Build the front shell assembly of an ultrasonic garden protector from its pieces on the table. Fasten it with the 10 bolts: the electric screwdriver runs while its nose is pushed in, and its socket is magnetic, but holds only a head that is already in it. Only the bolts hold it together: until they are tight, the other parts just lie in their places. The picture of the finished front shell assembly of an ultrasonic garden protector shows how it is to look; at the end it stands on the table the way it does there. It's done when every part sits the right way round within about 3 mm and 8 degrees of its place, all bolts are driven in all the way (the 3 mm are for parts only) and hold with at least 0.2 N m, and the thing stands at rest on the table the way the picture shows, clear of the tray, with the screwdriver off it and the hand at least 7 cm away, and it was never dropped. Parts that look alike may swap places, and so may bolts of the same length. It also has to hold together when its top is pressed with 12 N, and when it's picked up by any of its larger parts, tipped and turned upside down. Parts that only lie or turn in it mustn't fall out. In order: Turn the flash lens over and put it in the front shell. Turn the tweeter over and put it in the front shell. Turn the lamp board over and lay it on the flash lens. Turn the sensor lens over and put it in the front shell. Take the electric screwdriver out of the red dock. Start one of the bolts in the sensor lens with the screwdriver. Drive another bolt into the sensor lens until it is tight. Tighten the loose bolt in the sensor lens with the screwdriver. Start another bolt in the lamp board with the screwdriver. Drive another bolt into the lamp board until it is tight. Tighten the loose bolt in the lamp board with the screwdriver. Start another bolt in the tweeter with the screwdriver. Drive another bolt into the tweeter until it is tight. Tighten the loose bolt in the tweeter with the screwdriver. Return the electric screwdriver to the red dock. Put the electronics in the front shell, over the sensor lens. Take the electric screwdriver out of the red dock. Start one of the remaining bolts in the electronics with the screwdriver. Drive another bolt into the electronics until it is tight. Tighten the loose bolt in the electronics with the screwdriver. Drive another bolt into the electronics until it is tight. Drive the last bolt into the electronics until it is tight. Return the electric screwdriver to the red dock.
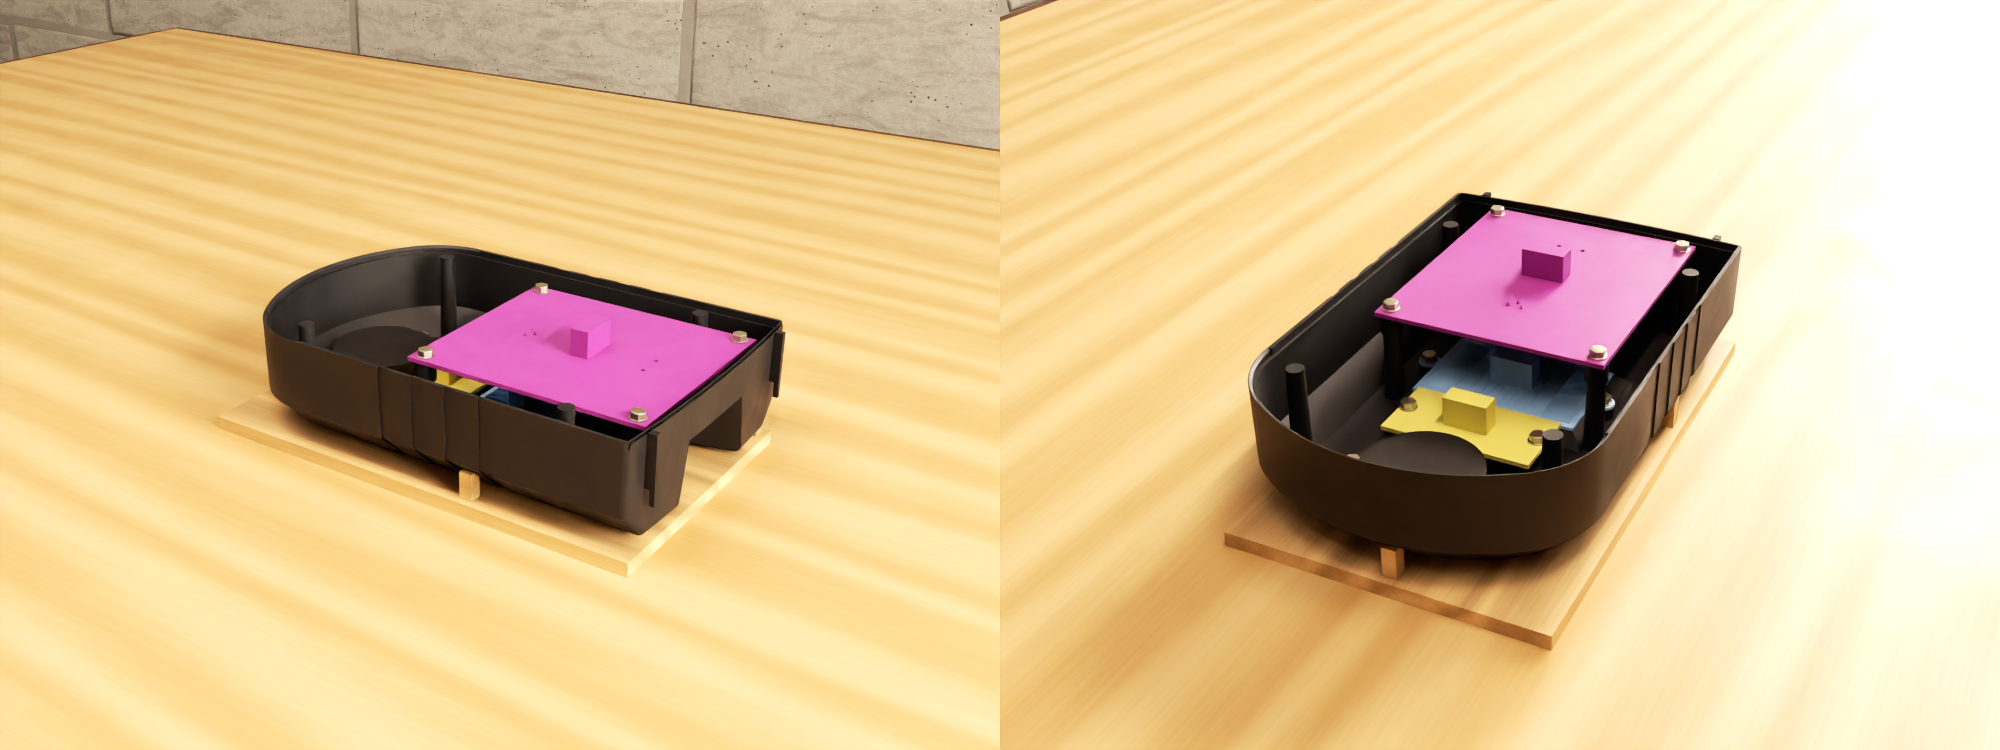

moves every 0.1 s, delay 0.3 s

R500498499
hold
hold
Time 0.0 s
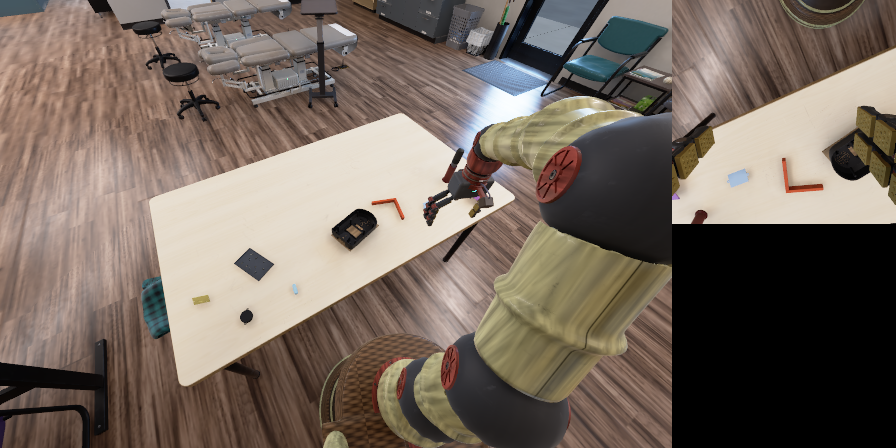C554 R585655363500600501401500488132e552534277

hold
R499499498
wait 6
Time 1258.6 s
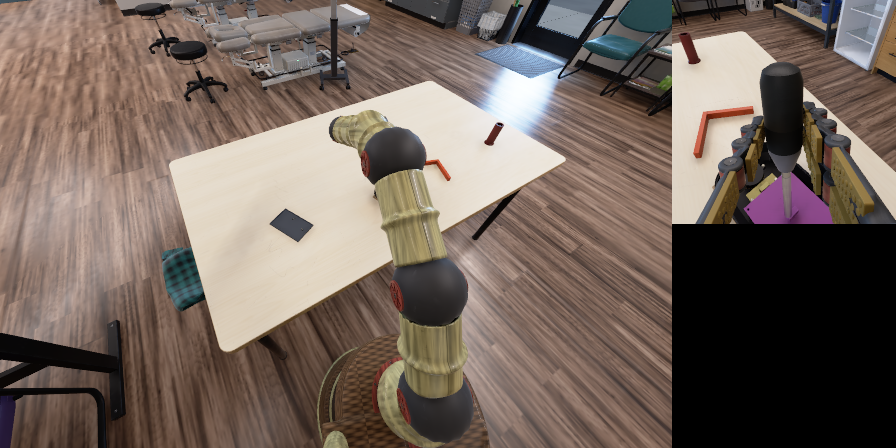C554 R565646426592539502502498400036e522571331

R501496497501501494500
hold
hold
hold
hold
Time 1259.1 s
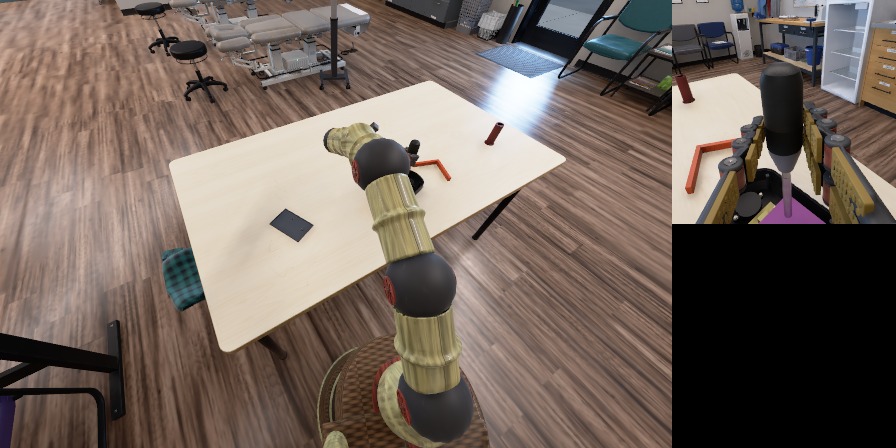C554 R565644425598521496496501400036e519581337

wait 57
R503498499
R507499499
R512501499
R516503498
R518503498
R519503498
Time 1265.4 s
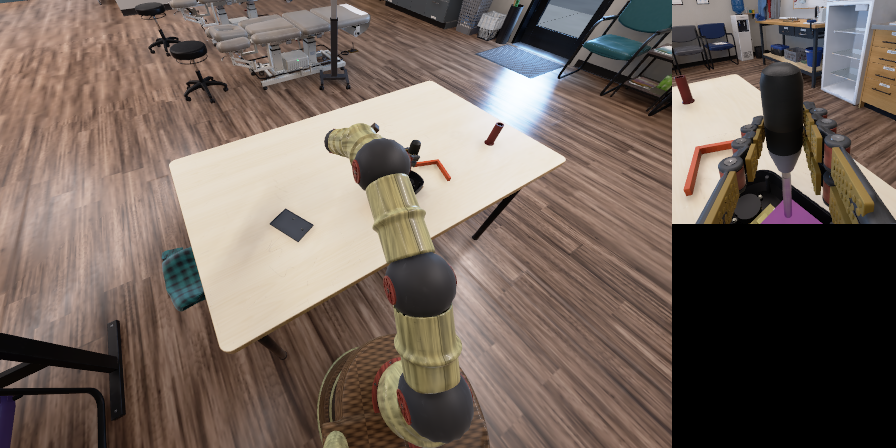C554 R566644425598521496496501400036e519581337

R516502498
R512502498
R506501499
R503501499
R501500499
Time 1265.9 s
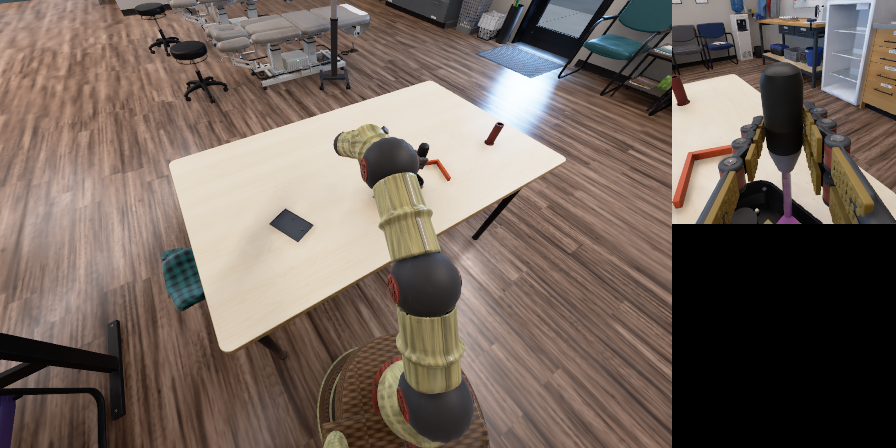C554 R574647425598521496496501400036e523580338

hold
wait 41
R501499499
hold
R501499499
R500499499
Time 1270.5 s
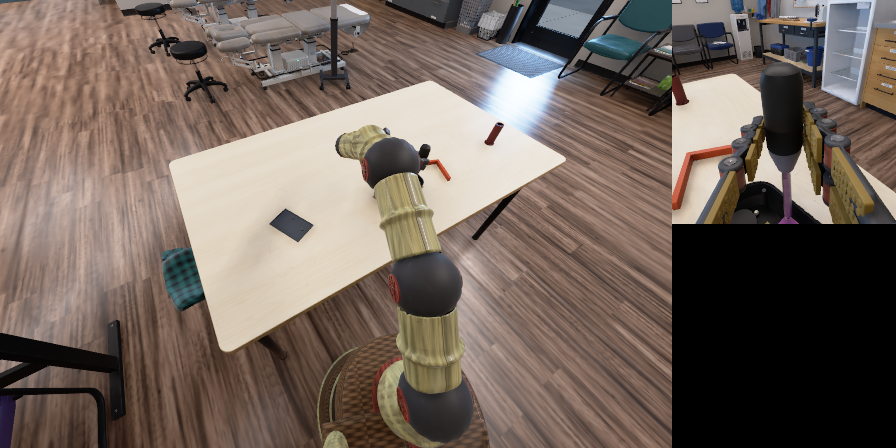C554 R575648425598521496496501400036e524581338

hold
R500500499
hold
R501500499
hold
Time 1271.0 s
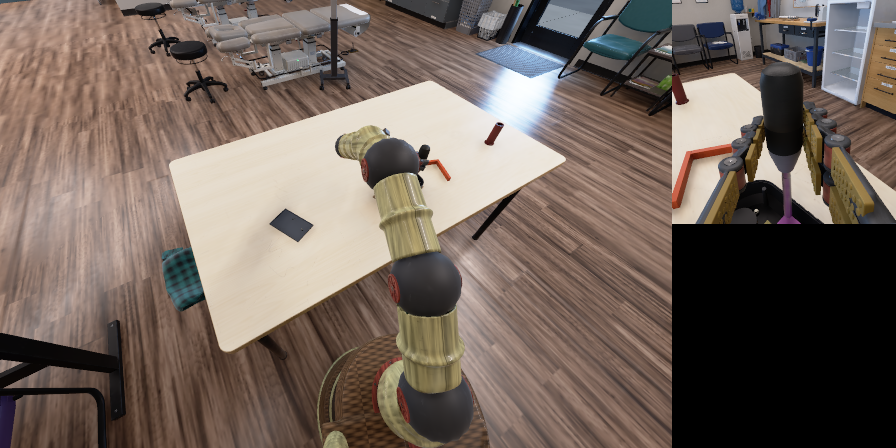C554 R575649425598521496496501400036e524581338

R501500499
R501500499
R501498499
hold
hold
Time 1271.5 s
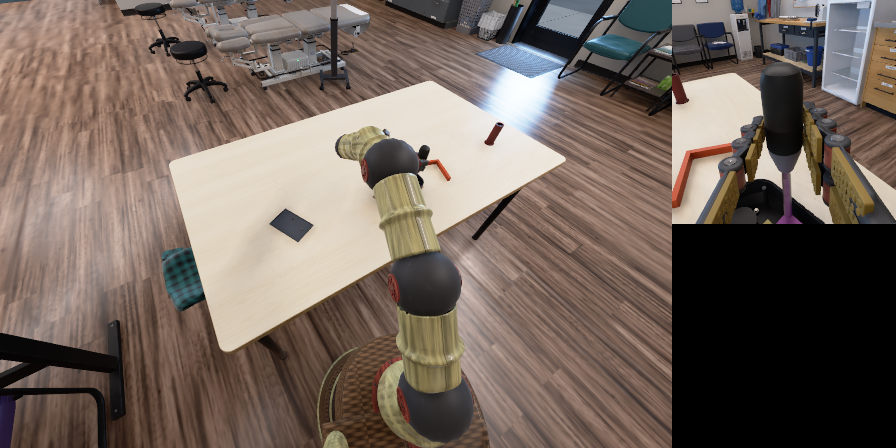C554 R575649425598521496496501400036e524582338

hold
hold
hold
hold
hold
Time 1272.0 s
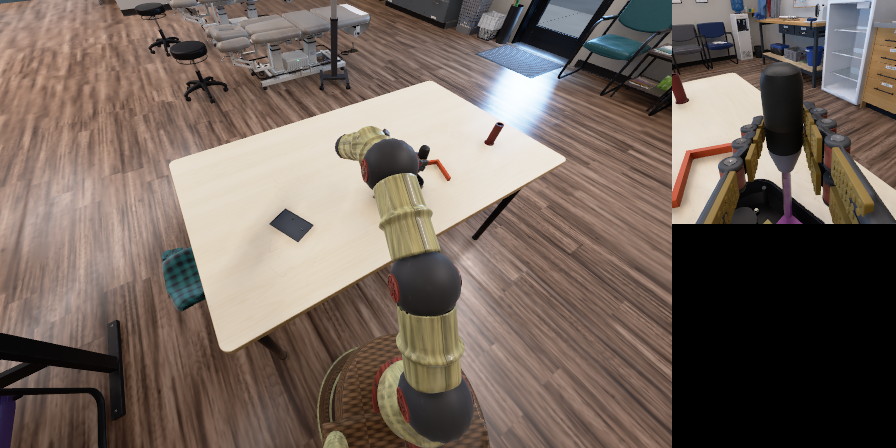C554 R575649425598521496496501400036e524582338

hold
R501499499
R501501499
R501503499
R501505499
hold
R501504499
R501504499
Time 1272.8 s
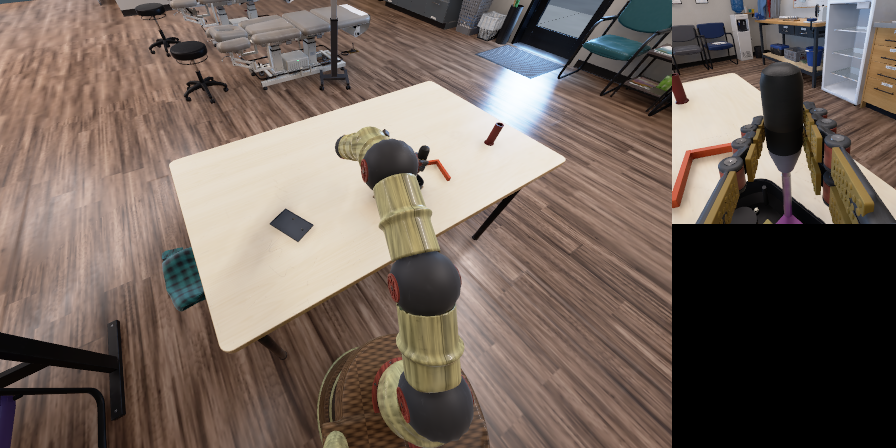C554 R575650425598521496496501400036e524582339

R501505499
R501505499
R501505499
hold
R502505499500500501500
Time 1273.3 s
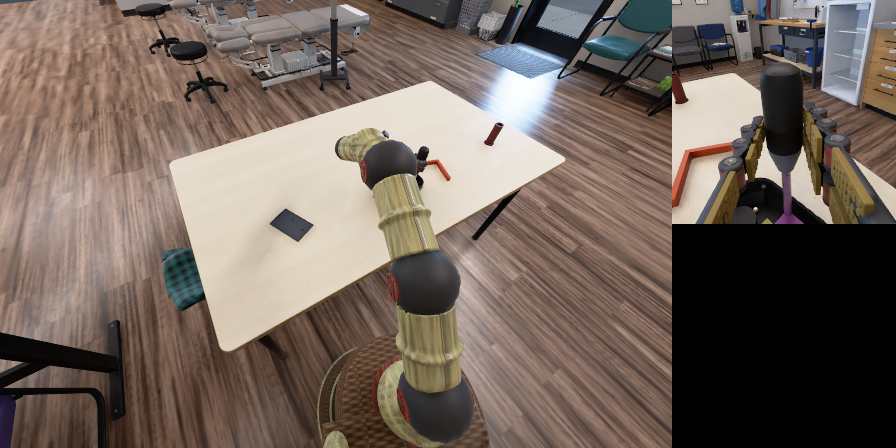C554 R575651426598520496496501400036e523583340

R502506499
hold
hold
hold
hold
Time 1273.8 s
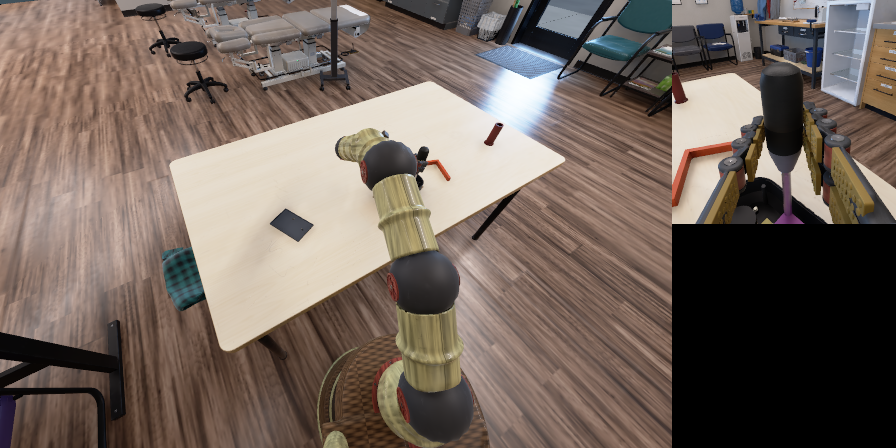C554 R575651426598520496496500400036e524584340

hold
hold
hold
hold
hold
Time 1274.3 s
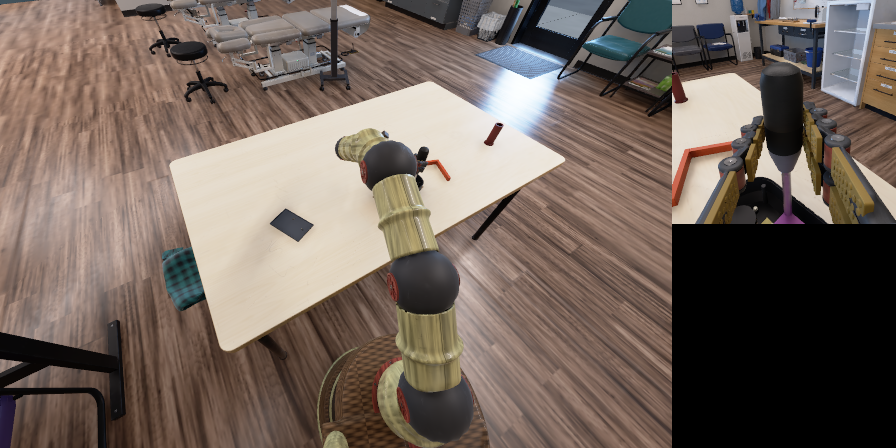C554 R575651426598520496496500400036e524584340

R501505498
hold
R501504498
hold
R501505499
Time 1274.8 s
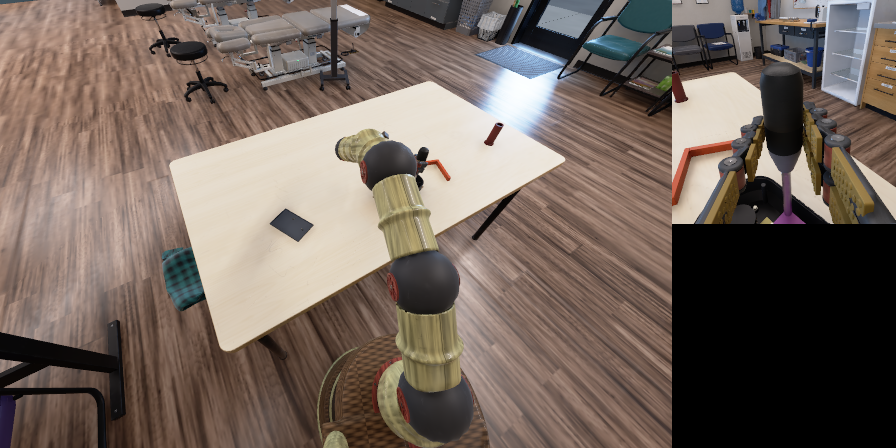C554 R575652426598520497496500400036e523584340

R501505499
hold
hold
hold
hold
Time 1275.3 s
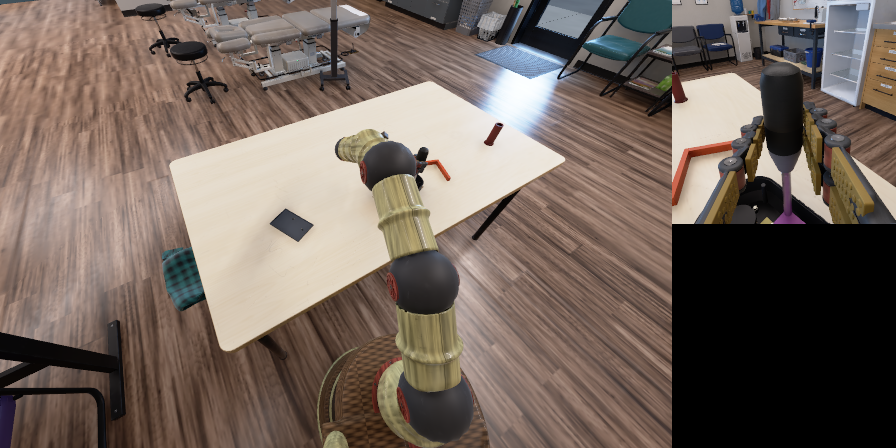C554 R575652426598520496496500400036e523584341

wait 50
R502501499
R503498498500500502500
R506497498500500504500
R511499498501500508500
R516500498501500512500
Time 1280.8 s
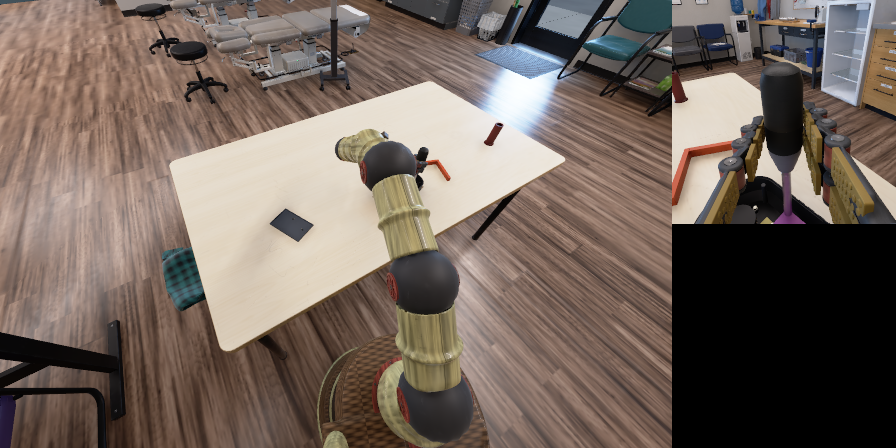C554 R575651426598520496496500400036e523584340

R521501498501500515500
R524503498501501517500
R526504498501500518500
R526506498501500518500
R524506497501500516500
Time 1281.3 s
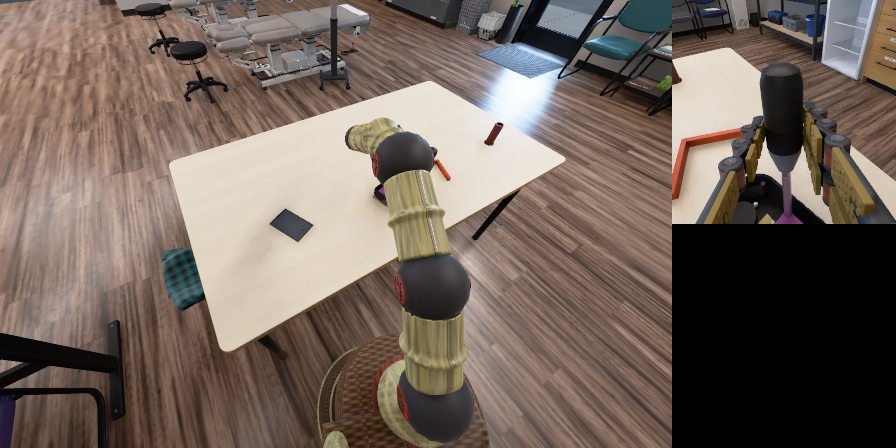C554 R581651425592539496496500400036e528577336

R520506497501500513500
R516505498501500510500
R511504498501500506500
R507500498500500504500
R506494498
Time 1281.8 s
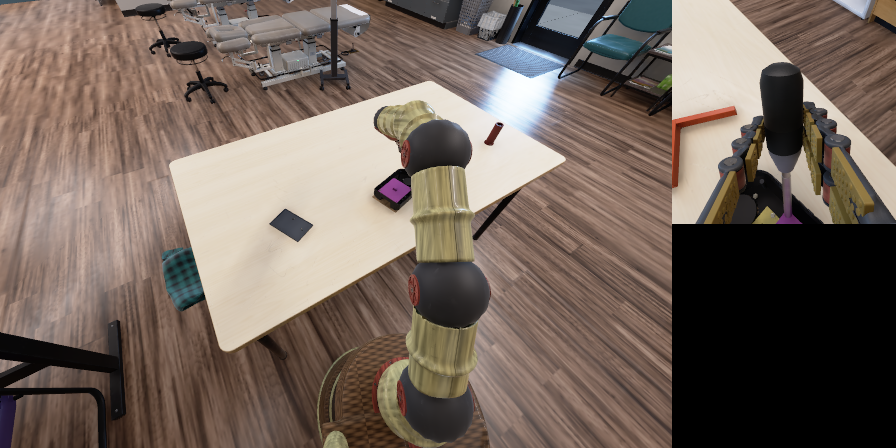C554 R592655425576565497495500400036e539567331

R506487498500500500500
R507482498
R505482497
R499488496501501500500
R490494494501502501500
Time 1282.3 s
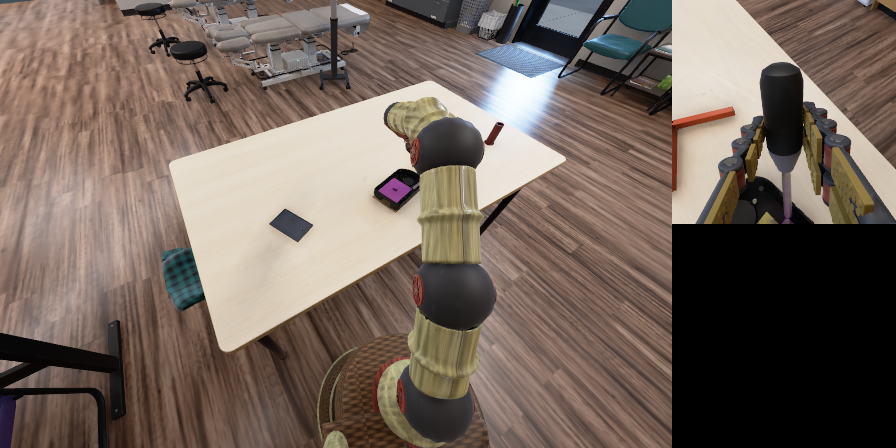C554 R596654424572569497495500400036e543566329

R480496489501504502500
R472495483502506503500
R464493478502507503500
R459492475502508504500
R456493474502510504500
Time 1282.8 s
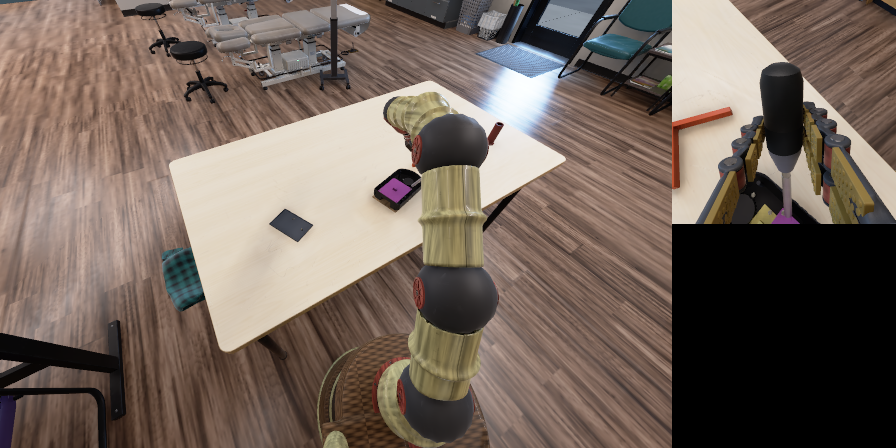C554 R592650421570571495492501400036e542563326

R455494474502510505500
R455495473502510505500
R455495473502510505500
R454496473502511504500
R454497473501511504500
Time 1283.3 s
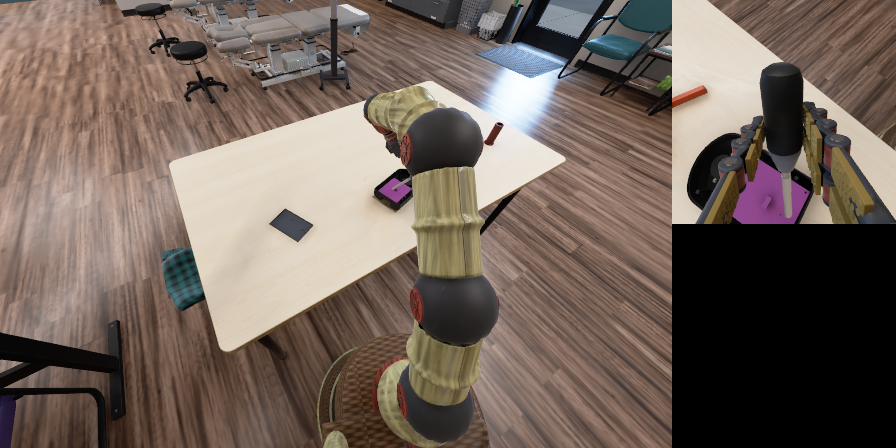C554 R571648409564576489477505403036e535557320

R455499473501511504500
R456500474501511504500
R456501474501511504500
R455503474500511504500
R455505474500511503500
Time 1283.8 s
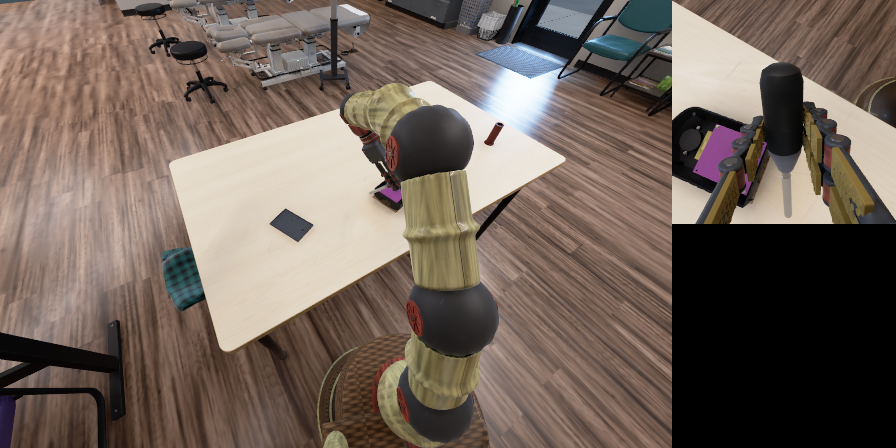C554 R550647397557580482461507408036e528553314

R455507474500511503500
R455509473500511503500
R455509473500511503500
R456510473500511503500
R456510473500511503500
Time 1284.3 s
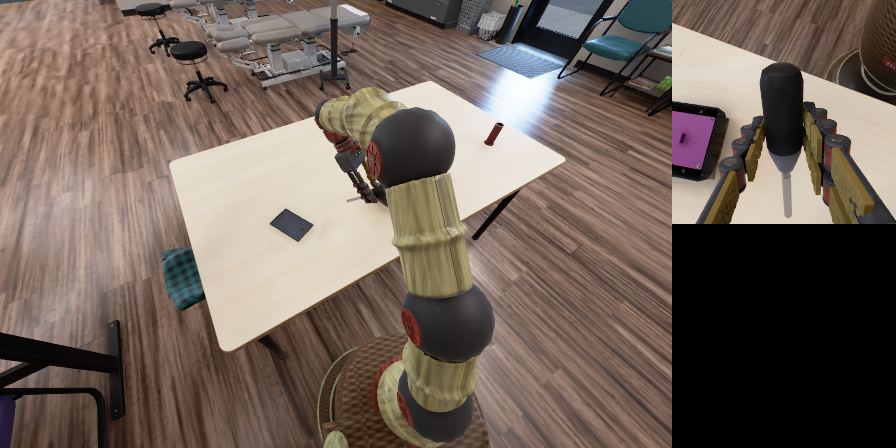C554 R525651384548583472443506418036e522552311

R456512472499511503500
R455513472499511502500
R455514473499511502500
R457514475499511502500
R460513477499510502500
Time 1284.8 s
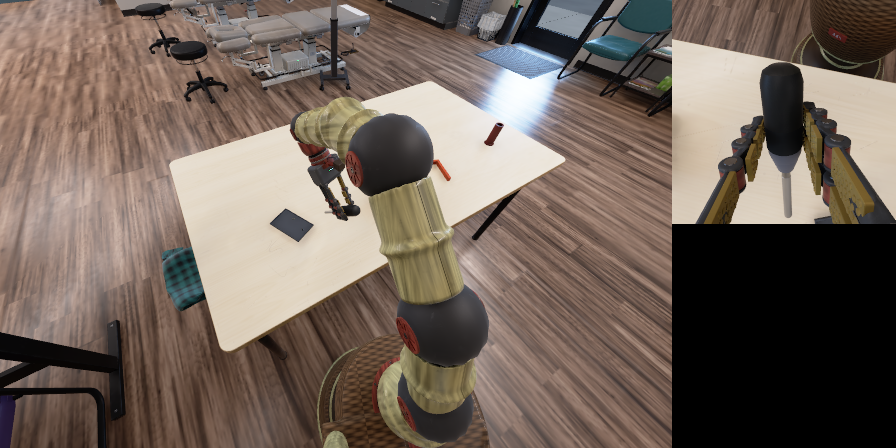C554 R502657371539585465429504430036e515552309

R465513480499509501500
R473512484499507501500
R482511488499505501500
R491508493
R497504497
